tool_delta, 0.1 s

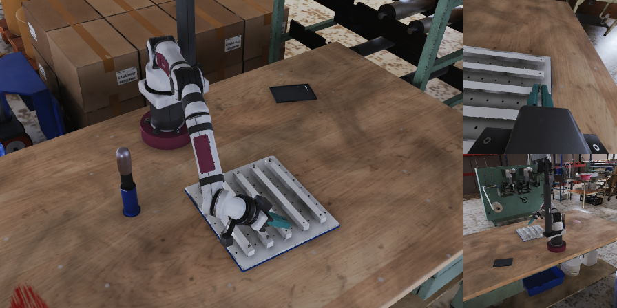R 156 905 798, 67 65 36, 50 -5 -86, 6. Camera 968, 2 65 76, 100 -3 0

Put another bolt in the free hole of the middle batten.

R499499501500500500494
